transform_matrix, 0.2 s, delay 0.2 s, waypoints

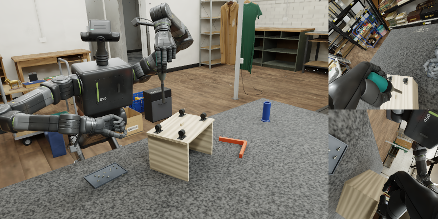R 503 -110 158, 63 69 -34, -76 64 -10, 0, tips 17 35 107, 18 59 108, 7 42 72, -10 40 65, -21 39 58. L 541 44 403, -1 0 -100, -87 50 1, 29, tips 16 -23 125, 24 -66 125, 7 -67 125, -10 -43 56, -22 -42 51. Base. Camera 1336 -492 600, -77 53 -35, 57 82 -4
right matrix: -0.151 -0.758 0.634 0.503 -0.319 0.645 0.694 -0.110 -0.936 -0.097 -0.340 0.158; gripper: 0.000; thumb: 0.017 0.035 0.107; index: 0.018 0.059 0.108; middle: 0.007 0.042 0.072; ring: -0.010 0.040 0.065; little: -0.021 0.039 0.058
left matrix: -0.498 -0.867 -0.006 0.541 -0.867 0.498 0.005 0.044 -0.001 0.008 -1.000 0.403; gripper: 0.029; thumb: 0.016 -0.023 0.125; index: 0.024 -0.066 0.125; middle: 0.007 -0.067 0.125; ring: -0.010 -0.043 0.056; little: -0.022 -0.042 0.051
base: 0.000 0.000 0.000

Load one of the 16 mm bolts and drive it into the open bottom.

right matrix: 0.173 -0.968 0.181 0.479 -0.804 -0.033 0.594 -0.142 -0.569 -0.248 -0.784 0.096; gripper: 0.001; index: 0.018 0.058 0.108; middle: 0.006 0.042 0.073; ring: -0.010 0.040 0.066; little: -0.021 0.039 0.059
left matrix: -0.498 -0.867 -0.007 0.540 -0.867 0.498 0.004 0.045 0.000 0.008 -1.000 0.404; gripper: 0.015; thumb: 0.019 -0.050 0.116; index: 0.021 -0.052 0.120; middle: 0.006 -0.055 0.121; ring: -0.010 -0.042 0.056; little: -0.021 -0.041 0.051
